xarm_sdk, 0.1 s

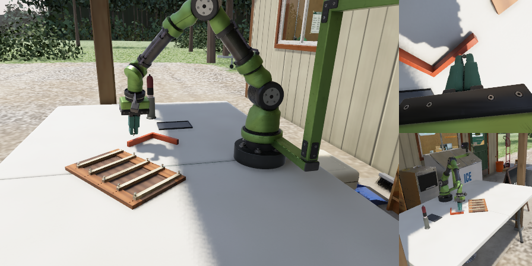R 404 -201 55, 9 -20 -98, 98 18 5, 6. Camera 393 787 382, -22 -92 -33, -97 22 2
arm.set_servo_cartesian([404.1, -201.1, 54.8, 177.2, 12.3, 100.0])
arm.set_gripper_position(56)

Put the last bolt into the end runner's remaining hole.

arm.set_servo_cartesian([420.1, -170.7, 54.6, 177.7, -7.3, 92.8])
arm.set_gripper_position(2)
